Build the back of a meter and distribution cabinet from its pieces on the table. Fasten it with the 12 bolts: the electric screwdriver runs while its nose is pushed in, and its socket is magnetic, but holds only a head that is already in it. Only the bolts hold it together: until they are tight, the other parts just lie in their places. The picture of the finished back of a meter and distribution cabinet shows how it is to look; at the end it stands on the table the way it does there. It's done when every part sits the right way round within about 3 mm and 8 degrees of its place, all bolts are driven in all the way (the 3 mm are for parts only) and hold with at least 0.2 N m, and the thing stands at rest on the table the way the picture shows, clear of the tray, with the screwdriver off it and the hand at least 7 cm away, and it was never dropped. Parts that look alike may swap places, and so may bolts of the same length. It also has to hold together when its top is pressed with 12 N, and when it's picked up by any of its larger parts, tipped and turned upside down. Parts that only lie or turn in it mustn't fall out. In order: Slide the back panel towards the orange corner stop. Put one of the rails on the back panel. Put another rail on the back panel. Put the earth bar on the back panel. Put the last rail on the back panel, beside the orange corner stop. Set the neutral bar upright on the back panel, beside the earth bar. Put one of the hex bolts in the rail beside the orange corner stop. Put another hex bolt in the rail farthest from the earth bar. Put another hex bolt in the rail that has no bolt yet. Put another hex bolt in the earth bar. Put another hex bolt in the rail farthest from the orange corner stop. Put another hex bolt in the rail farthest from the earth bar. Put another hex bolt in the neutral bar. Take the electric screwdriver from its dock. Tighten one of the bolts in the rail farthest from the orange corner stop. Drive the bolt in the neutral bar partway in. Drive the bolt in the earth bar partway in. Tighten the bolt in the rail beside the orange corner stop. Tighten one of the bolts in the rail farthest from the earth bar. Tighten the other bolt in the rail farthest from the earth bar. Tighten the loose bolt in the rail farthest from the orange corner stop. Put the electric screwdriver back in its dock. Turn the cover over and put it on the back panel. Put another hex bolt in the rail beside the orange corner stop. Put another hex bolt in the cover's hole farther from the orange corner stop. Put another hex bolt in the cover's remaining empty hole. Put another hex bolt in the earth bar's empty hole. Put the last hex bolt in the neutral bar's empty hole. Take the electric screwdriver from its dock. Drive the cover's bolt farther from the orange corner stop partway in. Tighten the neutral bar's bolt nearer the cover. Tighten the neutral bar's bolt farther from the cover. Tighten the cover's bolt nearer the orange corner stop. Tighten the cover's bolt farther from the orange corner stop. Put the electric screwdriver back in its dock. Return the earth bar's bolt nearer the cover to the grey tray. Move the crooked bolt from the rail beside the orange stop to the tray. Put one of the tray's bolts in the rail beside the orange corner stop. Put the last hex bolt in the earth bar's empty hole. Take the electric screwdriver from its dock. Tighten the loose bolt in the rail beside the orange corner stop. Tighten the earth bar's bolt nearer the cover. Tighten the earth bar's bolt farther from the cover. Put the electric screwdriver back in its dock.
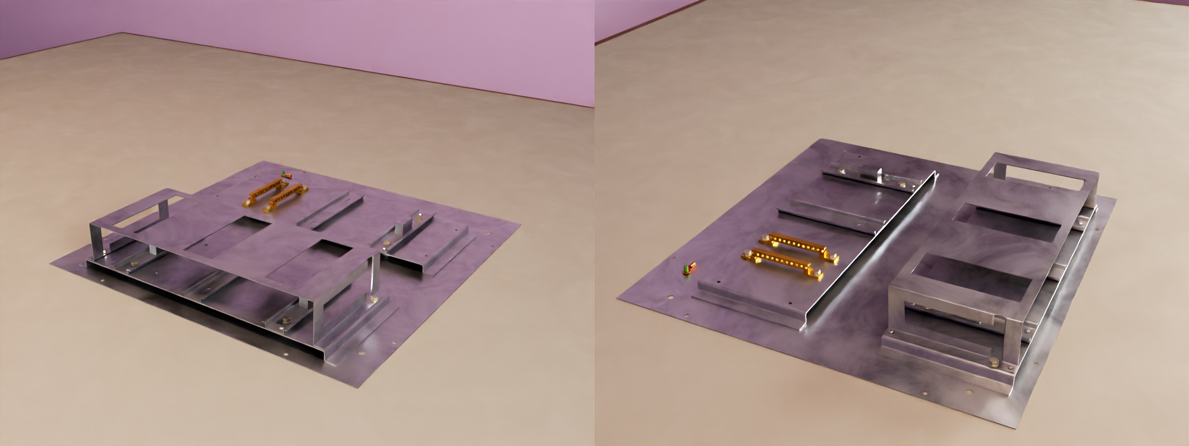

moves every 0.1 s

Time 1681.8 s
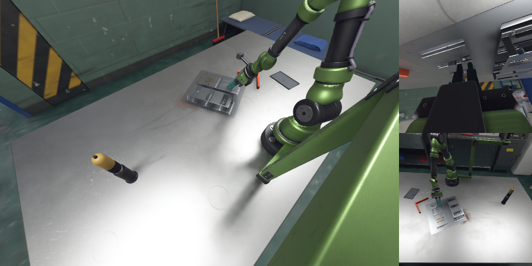C559 R541625404451582530447500415012e580509352

R502505499
R501505499e502502505
R500505499
R500505499
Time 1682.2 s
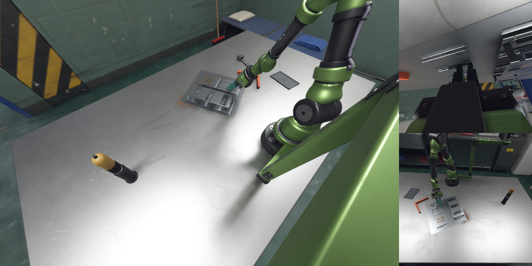C559 R542628404451582530447500415012e580510354

hold
hold
hold
hold
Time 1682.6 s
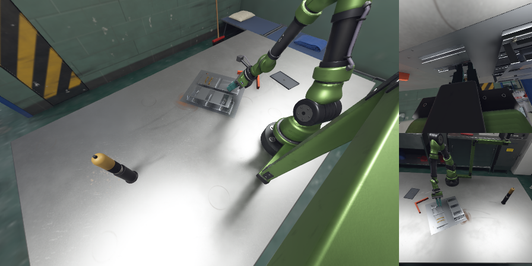C559 R542628403451582531447500415012e580510355

hold
hold
hold
hold
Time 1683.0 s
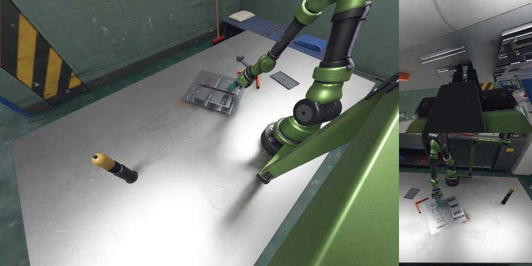C559 R542628403451582531447500415012e580510355

R500501501
R500502501
hold
hold
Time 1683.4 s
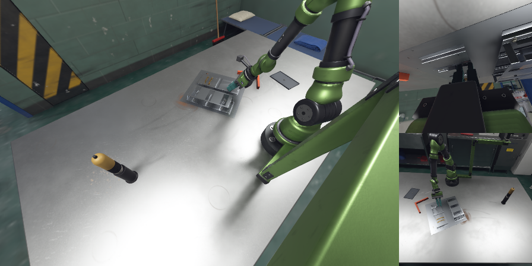C559 R542628404451582530447500415013e580510355

hold
hold
hold
hold
